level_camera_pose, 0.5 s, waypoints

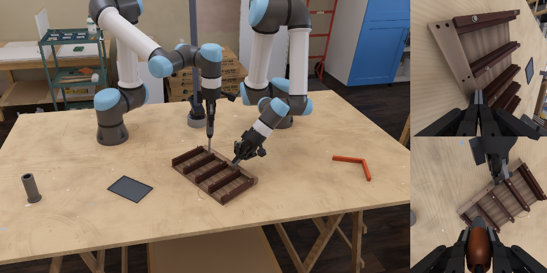R 29 645 1158, 1 100 0, 3 0 -100, 30. L 138 802 1102, -58 78 -23, -73 -62 -28, 0. Camera 1615, 1 53 85, 100 -1 0
R507661539501600500503500400030 L535700525442578477427438472000

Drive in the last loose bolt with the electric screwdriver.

R502654551502600500503500400020 L535702525443579477427438471000
